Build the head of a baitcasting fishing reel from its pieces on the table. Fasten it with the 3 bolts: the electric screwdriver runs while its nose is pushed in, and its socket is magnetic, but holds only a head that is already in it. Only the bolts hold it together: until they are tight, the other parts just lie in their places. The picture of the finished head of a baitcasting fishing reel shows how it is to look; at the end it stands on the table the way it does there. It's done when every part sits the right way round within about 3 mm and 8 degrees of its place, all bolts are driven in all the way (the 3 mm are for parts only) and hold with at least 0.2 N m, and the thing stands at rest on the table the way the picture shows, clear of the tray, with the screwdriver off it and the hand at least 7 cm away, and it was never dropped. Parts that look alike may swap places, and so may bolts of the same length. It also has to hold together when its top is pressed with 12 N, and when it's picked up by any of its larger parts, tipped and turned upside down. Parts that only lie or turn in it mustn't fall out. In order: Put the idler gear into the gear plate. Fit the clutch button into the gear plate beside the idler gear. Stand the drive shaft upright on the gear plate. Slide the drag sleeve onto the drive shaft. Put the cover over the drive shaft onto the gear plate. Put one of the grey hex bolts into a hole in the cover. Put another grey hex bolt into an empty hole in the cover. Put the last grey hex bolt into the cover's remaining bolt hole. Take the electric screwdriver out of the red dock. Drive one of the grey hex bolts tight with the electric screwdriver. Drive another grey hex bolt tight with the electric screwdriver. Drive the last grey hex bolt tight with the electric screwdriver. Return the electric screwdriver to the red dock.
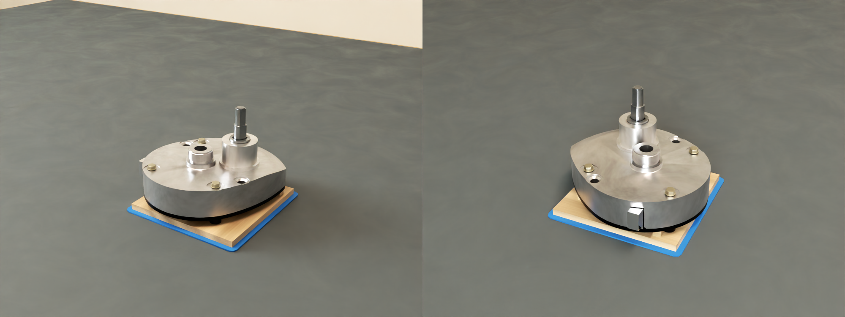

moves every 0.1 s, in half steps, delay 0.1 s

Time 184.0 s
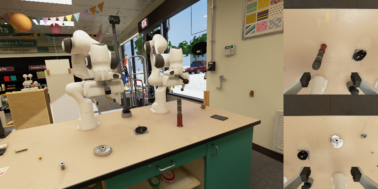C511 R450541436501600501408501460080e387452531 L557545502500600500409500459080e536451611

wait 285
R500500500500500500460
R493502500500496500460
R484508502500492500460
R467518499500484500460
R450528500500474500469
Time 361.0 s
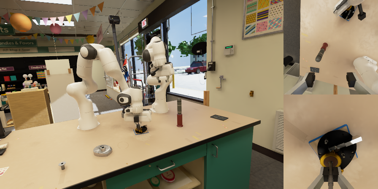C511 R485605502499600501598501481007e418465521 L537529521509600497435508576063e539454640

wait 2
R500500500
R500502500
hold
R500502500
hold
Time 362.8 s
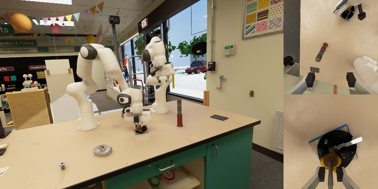C511 R485605502499600501598501481022e418465521 L537529521509600497435508576063e539454640

R500470500
R499450502
R501438503
R501444498
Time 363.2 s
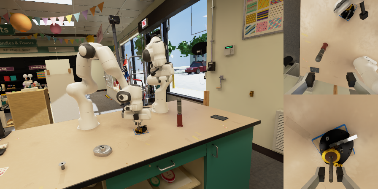C511 R485598503500600501598500481022e411460525 L537529521509600497435508576063e539454640

R498460499
R498480499
R500492500
hold
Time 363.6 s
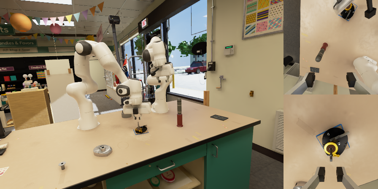C511 R485590503500600501598500481022e407458528 L537529521509600497435508576063e539454640

hold
hold
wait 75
R498500499500500500524
R493502493500502500500
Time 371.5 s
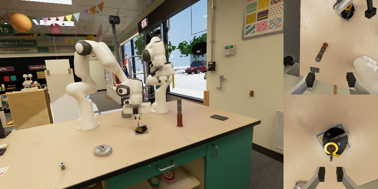C511 R485590502499600501598501481023e407458528 L537529521509600497435508576063e539454640

R485502483500504500500
R469500467500508500500
R455496456500514500500
R440496443500518500500
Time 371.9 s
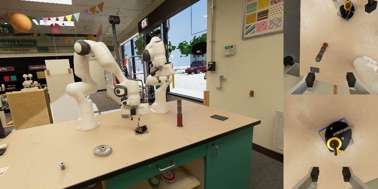C511 R480590497500600501597501476046e406458528 L537529521509600497435508576063e539454640

R430498436500520500500
R426498431500522500500
R428498435500522500500
R427498432499522502500
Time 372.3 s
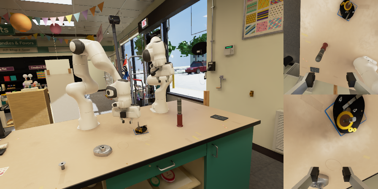C511 R466590484500600501592500462046e400456527 L537529521509600497435508576063e539454640

R429500431499522502500
R429500431500522500500
R427502432502522501500
R427500432499522502500
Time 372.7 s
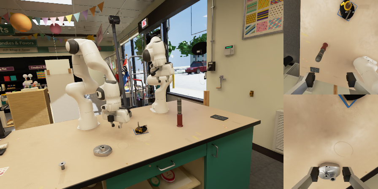C511 R448590467500600501584500446046e395455525 L537529521509600497435508576063e539454640

R429498433499522502500
R429496433499522502500
R429496431500522500500
R427498429500522500500
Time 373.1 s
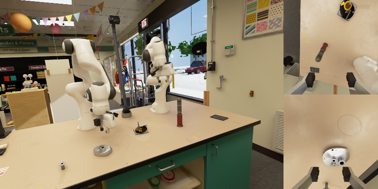C511 R433589453500600501574501433046e391455521 L537529521509600497435508576063e539454640

R426498427499524502500
R430498429499522502500
R430496432500522500500
R429494431500522500500
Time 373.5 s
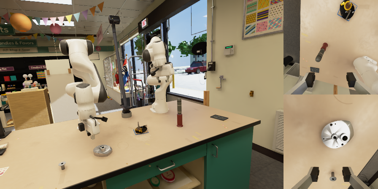C511 R420589439500600501564501423046e390457516 L537529521509600497435508576063e539454640

R424496430499522502500e497512472
R425498428497522501500
R429500431500522500500
R437500439500520500500
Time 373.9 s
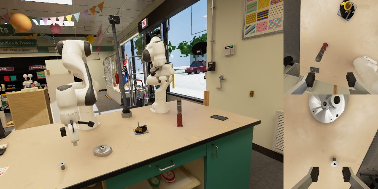C511 R404588424500600501550501413046e388459510 L537529521509600497435508576063e539454640

R450498449499514502500
R465500467497510501500
R477500480497506501500
R489500491
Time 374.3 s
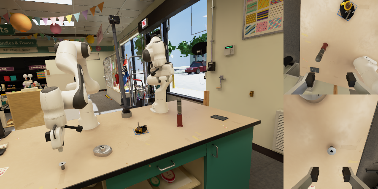C511 R394588414500600501541501409046e387462504 L537529521509600497435508576063e539454640

R496500495500502500500
hold
hold
hold
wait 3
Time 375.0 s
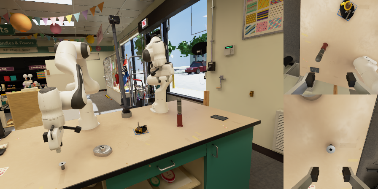C511 R393588414500600501540501408046e387462503 L537529521509600497435508576063e539454640

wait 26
R500506500
R500514500
R498528499
R497540498
R497550498
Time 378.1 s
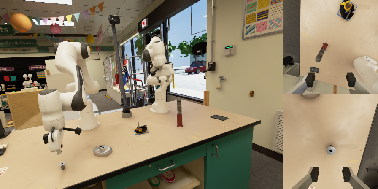C511 R393592413500600501540501408046e388465500 L537529521509600497435508576063e539454640

R499550497
R501542498
R498530499
R498518499
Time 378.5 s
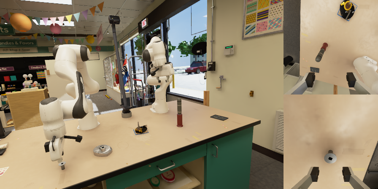C511 R393601413500600501540501408046e389469495 L537529521509600497435508576063e539454640

hold
hold
hold
hold
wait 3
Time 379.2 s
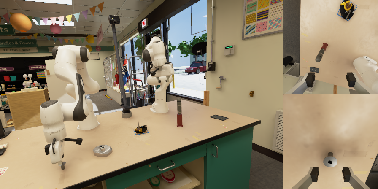C511 R393604413500600501540501408046e389470493 L537529521509600497435508576063e539454640

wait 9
R502506501
R502512501
R502520501
R500522500
R499520502
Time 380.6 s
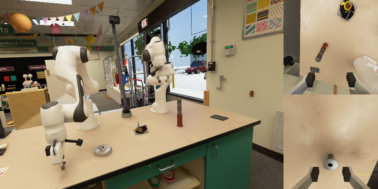C511 R393607413500600501540501408046e389472491 L537529521509600497435508576063e539454640

R497516501
R498510499
R501506498
hold
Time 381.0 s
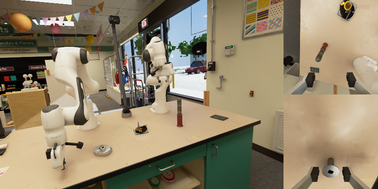C511 R393610413500600501540501408046e389473490 L537529521509600497435508576063e539454640

hold
R500500500500500500460
R500500500500500500460
R500500500500500500460
hold
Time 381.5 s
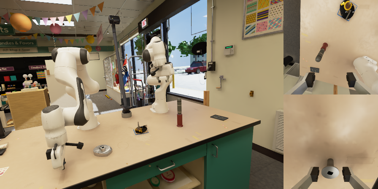C511 R393610413500600501540501408038e390473490 L537529521509600497435508576063e539454640

R500500500500500500468
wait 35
L500500500500500500464
R500492500 L495498497498498503500
R497482501 L485494490497494508500
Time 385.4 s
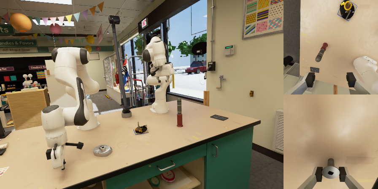C511 R393610413500600501540501408031e390473490 L537529521509600497435508576063e539454640

R499466502 L468490476494486516500
R502450504503500499500 L448486463493478524500
R515436510511500495500 L431482452491470532500
R527430518519502489500 L420480444488466540500
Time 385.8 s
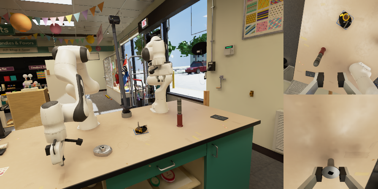C511 R393601414501600502540502408031e388468496 L529526514496600493425502566027e539452635

R545432533529504481500 L415476441486464543500
R561440546539504473500 L413472439486462543500
R571444555547504469500 L410468440484462545500
R574444562550506468500 L409472442484462545500
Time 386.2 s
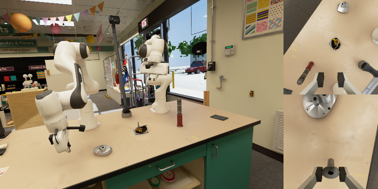C511 R404588422516596525539517409031e385463502 L511521502470593479412482544027e540451628

R574444562551506467500 L412478444487466542500
R575446560552506465500 L420488447488470535500
R576448556552506465500 L437502453489476527500
R579446555552506465500 L452512463493484517500
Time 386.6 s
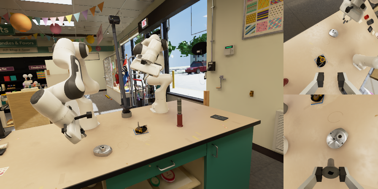C511 R420576435537575555541539418031e385464500 L493517490454580462411461525027e539450620

R576446556552506465500 L470518477496492509500
R574444554552506465500 L483518486
R573444553552508465500e507518476 L494510494
R574444552552508465500
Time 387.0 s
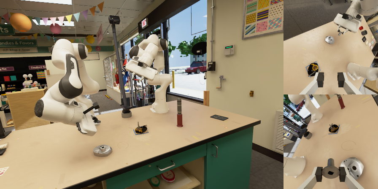C511 R436564446554540574550556434031e385467496 L487521485451576457413456521027e537450615

R575444553551506467500
R576444551551506467500
R576444551552508465500
R574444552552508465500 L498500499
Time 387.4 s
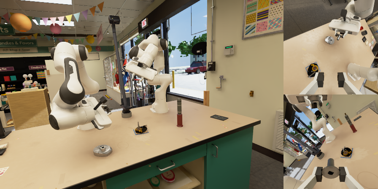C511 R451552458561498579561564454031e387470492 L487521485451576457413456521027e538450615

R571444552551508467500
R571442552551506467500
R571446552553506468500
R569450551553508468500
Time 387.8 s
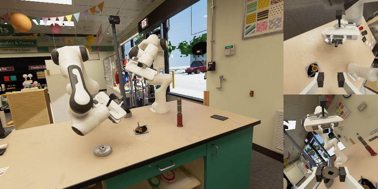C511 R467540469559456568575561474031e390473490 L487521485451576457413456521027e537450615

R561456546546508471500
R553460540540506476500
R539470528531504482500
R527478518521504487500
